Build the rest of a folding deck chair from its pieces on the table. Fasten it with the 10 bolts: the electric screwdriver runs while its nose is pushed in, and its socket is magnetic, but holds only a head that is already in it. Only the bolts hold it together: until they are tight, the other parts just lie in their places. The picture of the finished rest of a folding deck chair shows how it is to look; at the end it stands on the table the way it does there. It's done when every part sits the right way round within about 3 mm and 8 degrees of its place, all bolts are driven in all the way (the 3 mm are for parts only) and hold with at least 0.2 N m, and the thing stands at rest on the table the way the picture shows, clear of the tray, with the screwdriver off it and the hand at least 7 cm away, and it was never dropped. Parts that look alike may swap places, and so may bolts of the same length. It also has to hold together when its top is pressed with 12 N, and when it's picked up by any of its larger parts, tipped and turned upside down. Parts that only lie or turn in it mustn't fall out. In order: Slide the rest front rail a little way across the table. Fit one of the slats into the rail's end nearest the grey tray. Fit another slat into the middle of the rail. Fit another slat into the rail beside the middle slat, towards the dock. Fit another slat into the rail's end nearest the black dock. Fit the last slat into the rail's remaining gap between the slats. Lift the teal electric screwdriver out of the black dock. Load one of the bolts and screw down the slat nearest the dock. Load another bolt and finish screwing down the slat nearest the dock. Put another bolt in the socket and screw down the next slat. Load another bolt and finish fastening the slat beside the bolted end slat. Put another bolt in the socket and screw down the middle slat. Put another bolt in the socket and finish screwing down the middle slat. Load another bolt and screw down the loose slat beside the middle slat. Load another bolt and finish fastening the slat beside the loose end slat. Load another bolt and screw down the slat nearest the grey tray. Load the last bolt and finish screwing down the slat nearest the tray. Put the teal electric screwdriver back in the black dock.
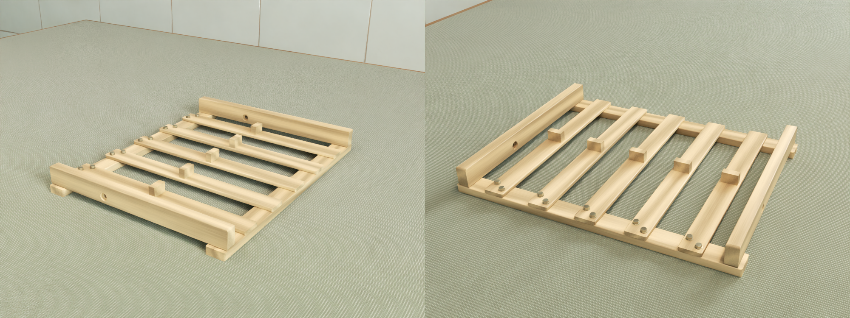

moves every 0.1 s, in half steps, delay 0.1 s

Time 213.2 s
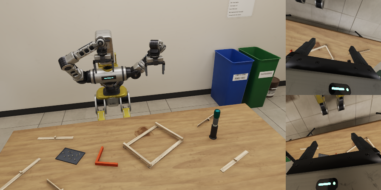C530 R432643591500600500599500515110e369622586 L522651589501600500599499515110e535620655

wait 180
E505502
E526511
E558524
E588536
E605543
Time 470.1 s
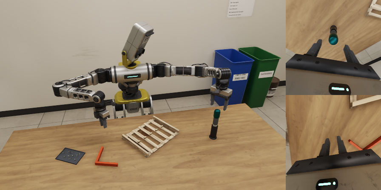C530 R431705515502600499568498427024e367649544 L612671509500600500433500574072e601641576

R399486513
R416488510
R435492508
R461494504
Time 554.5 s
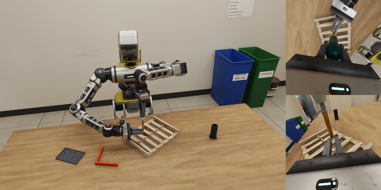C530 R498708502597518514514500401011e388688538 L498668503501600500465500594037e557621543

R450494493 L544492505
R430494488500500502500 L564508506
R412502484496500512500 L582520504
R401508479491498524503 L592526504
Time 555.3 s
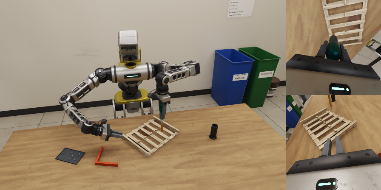C530 R463710496588547512517495402013e372675545 L530674505501600500465501594037e580626553

R391518479485494548500 L552530503
R391518477487494548500 L530532503
R391516477487492550500 L514532500
R389516477487492550500 L504530500
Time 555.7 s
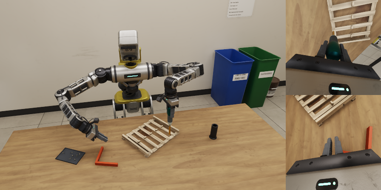C530 R438714491565576509524491403010e366665547 L540682505501600500465501594037e587631559

R389516477489492550500 L500520500
R387516477489492550500
R387514475489490548500e496478500
R387512477491490548503
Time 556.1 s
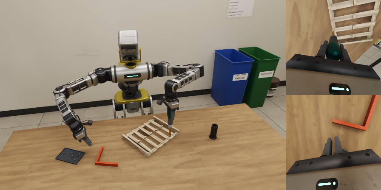C530 R414717486533594504533493406010e364660548 L540685505501600500465501594037e588633559

R389508477493492544500 L500498500
R397508479493494536497
R416514484495496524500
R444522490498498512500
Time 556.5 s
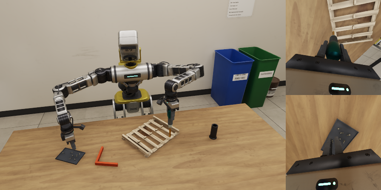C530 R393719482506600501539498408010e364657548 L540685505501600500465501594037e588633559

R470528495500498504500
R488530498
R500522500
R502510500
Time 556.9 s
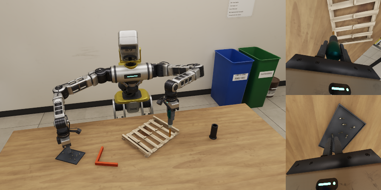C530 R385725480501600500540500408009e364659549 L540686505501600500465501594037e588633559

hold
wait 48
L500500502
L500502502
L500504500
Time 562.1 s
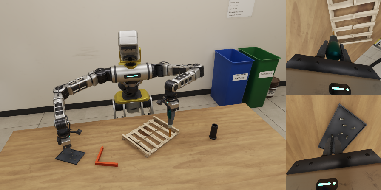C530 R385726480501600500540500408009e364659548 L540686505501600500465501594037e588633559

L500504500
hold
hold
hold
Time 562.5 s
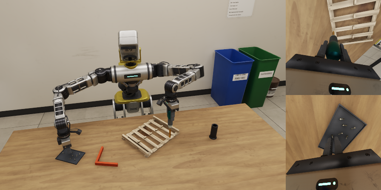C530 R385726480501600500540500408009e364659548 L540687505501600500465500594037e588634559

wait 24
R500508502 L500502500
R498516502 L500508500
R498516502 L500512500
R500510502500500500503 L498512500
R500506502500500500503 L500514500e500498500
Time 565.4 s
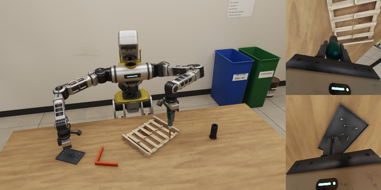C530 R385728481501600500540500408009e364660548 L540688505501600500465501594037e588634559

R500502500500500500495 L500512500
hold
R500500500500500500495
hold
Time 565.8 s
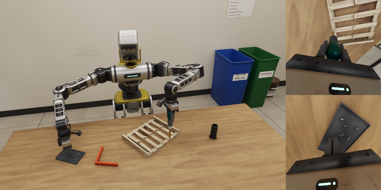C530 R384729481501600500540500408003e364660549 L540689505501600500465501594037e588634559

L500510500
hold
R500500498
hold
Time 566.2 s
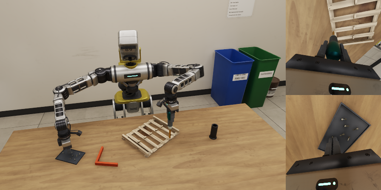C530 R384729481501600500540499408002e364660549 L540689505502600500465501594037e588634559

hold
hold
hold
R500486500 L500510500
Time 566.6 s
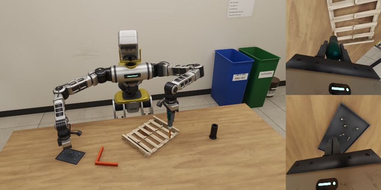C530 R384729481501600500540499408002e364660549 L540689505502600500465501594037e588634559

R502468500
R512448502
R528438505500500496500
R560452510502502486500
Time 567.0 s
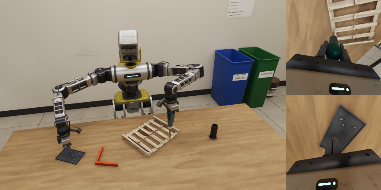C530 R385722481501600500540499408002e363658549 L540689505502600500465501594037e588634559

R590476516505506476500 L500510500
R608490519507506468500
R609494521509508460500
R611496521509508456500
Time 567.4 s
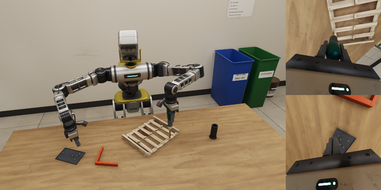C530 R403715484517599502537496407002e364657549 L540689505502600500465501594037e588634559

R612496519509508454500e506510494 L500510500
R611494521511508454500
R609492521511508456500
R609494521511506456500
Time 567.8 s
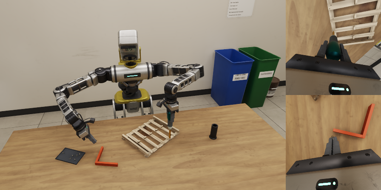C530 R427714489548588507529492405002e365660547 L540689505502600500465501594037e588634558

R610492519511506456500 L500510500
R609490521513506456500
R607488521513506456500
R606490519513506456500
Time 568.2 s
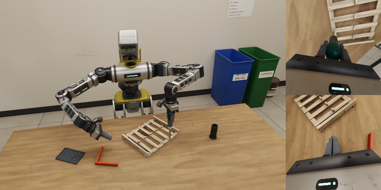C530 R451712494574567511522492403002e368667545 L540689505502600500465501594037e588634558

R606490519513506456500e530546487 L500510500
R606490519513504458500
R603490521513504460500
R598490519511504466500 L500510500
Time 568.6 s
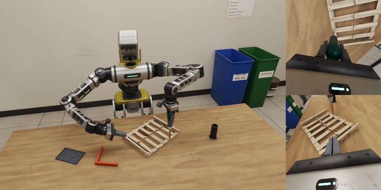C530 R471710497590542513516496401002e375677542 L540690505502600500465501594037e588634558

R592494516509502474500
R576498514504500486500
R558500510502500494500
R532500505
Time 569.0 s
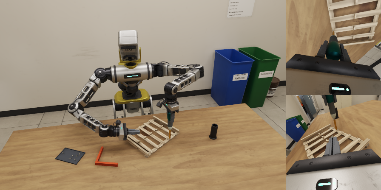C530 R494708502597519514514500401002e386688540 L540690505502600500465501594037e588634558

L500510500
hold
hold
hold
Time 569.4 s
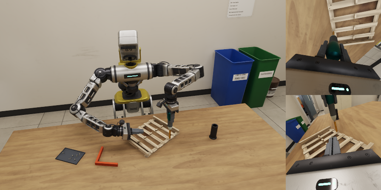C530 R498708502597518514514500401002e389689539 L540690505502600500465501594037e588634558

hold
hold
hold
hold
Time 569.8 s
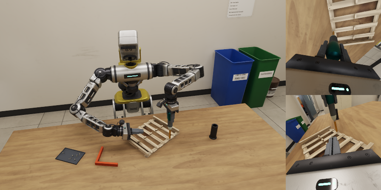C530 R498708503597518514514500401002e388689539 L540690505502600500465501594037e588634558

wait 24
L500506500
L498502502
L488502506496500492500
L474504511492502482500
L464508517489502472500
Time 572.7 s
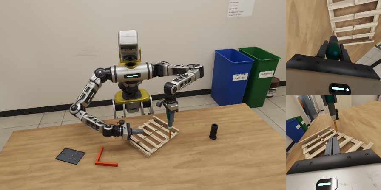C530 R498708502597518514514500401002e388689539 L539689506504600499465503594037e587633558

L455512519485500468500
L455514519485500466500
L457516519487500468500
L468510513489500476500
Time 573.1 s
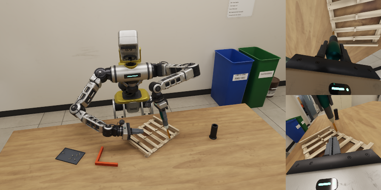C530 R498708503597518514514500401002e388689539 L530690510528595488468521593037e578628551

L480500509492500484500
L490482504
L496466502502504500500
L498446494508510508500
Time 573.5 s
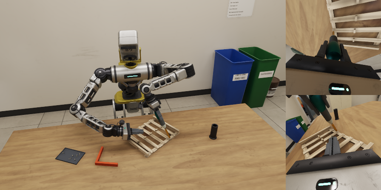C530 R498708502597518514514500401002e388689539 L525690512540590483472530591037e569626546

L496426488516518516500
L490410484519524523500
L480404481519526525500
L467418479517528524500
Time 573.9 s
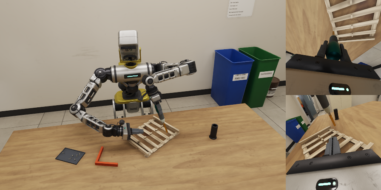C530 R498708502597518514514500401002e388689539 L524675510528595488481518597037e573622550

L451440479515528526500e476488491
L439466478513526524500
L428484482509522520500
L424496486506514514500
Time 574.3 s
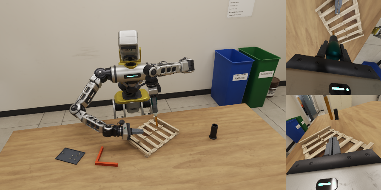C530 R498708502597518514514500401002e388689539 L515662505508600497499503600037e568620548

L428498492
L452506497500502502500
L478514499
L496512500
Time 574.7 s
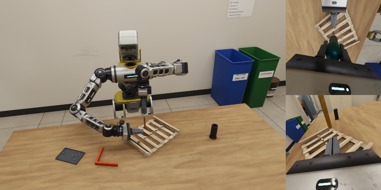C530 R498708502597518514514500401002e388689539 L501662503501600500505500600037e558621543

L500504502
L500500502
hold
hold
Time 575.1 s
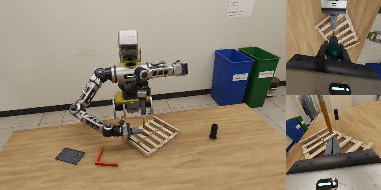C530 R498708502597518514514500401002e388689539 L500664503501600499506501600037e558622543

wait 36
L494504498500502500500
L488512498
L490512498
R500498500 L496506500
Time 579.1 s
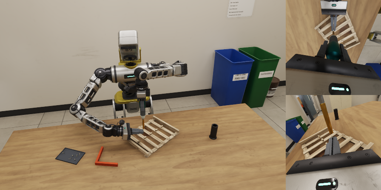C530 R498708502597518514514500401002e388689539 L498665503501600499506501600037e557622542

L500502500
L500502500
L500502500500496500500
L500502500500488500500
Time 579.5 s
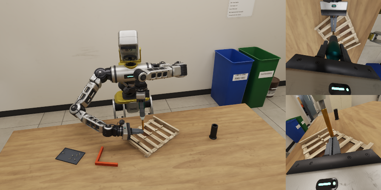C530 R498708502597518514514500401002e388689539 L498667503501600499507501600037e557623542

L500502500500482500500
L500502500500478500500
L500502502500478500500
L500502502500478500500
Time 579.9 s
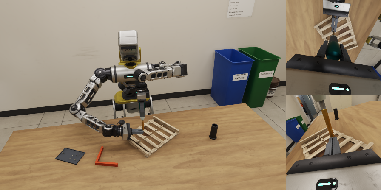C530 R498708502597519514514500401002e388689539 L498667503501600500494500600037e557623542

L500500500500478500500
L500500500502478500500
L500502500500486500500
L500500502500496500500
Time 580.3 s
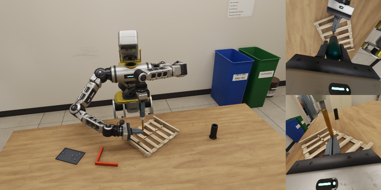C530 R498708502597519514514500401002e388689539 L498667503501600500478500597037e557622542

hold
hold
hold
hold
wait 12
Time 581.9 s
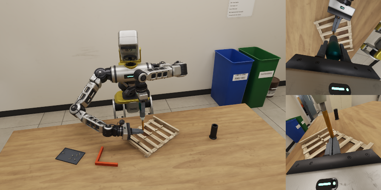C530 R498708502597518514514500401001e388689539 L498668503501600500476501597037e557622542

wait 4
R500502500500500500514
R500502500500500500510
hold
hold
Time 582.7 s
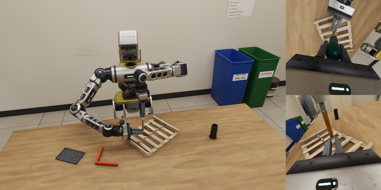C530 R498708502597518514514500401011e388689539 L498668503501600500476500597037e557622542

R496498500 L502496500
R484496498 L512490502
R466494495 L526488503
R444492490 L546498503
R424494486504502506500e456472517 L566512504e555504523
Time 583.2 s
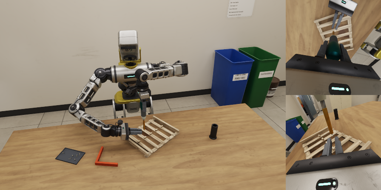C530 R494707502597518514514500401011e386688540 L501667503501600500476500597037e559622543

R410504482510504518500 L582522504
R403510477515506530503 L590526506
R399516473523510543500 L594530505
R399518473527514551496 L590528502
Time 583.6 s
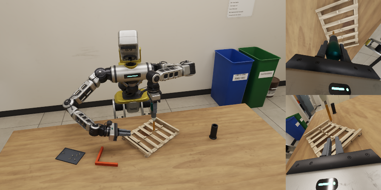C530 R475708498595530513511508401014e376680544 L518671504501600500476500597037e573625549

R397520475527518555500 L576528504
R397520475525520555500 L558528504
R395518475523524553500 L536530503
R393516475521528553500 L518532500
